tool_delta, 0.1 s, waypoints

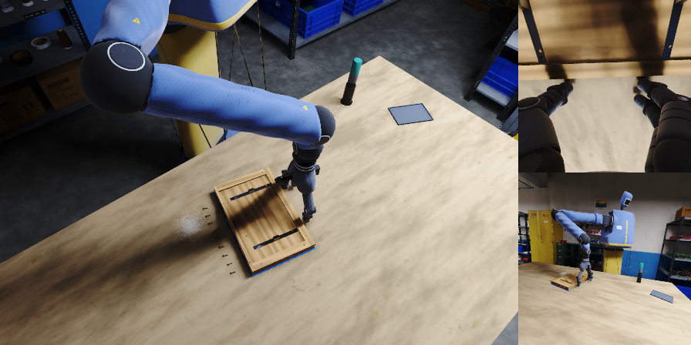R 129 924 580, 0 100 0, -33 0 94, 110, tips 0 -67 177, 15 66 179, -15 65 178. Base. Camera 954, 0 80 60, 100 -1 0

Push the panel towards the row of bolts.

R505500500500500500499i500500500m500501499 B500500500
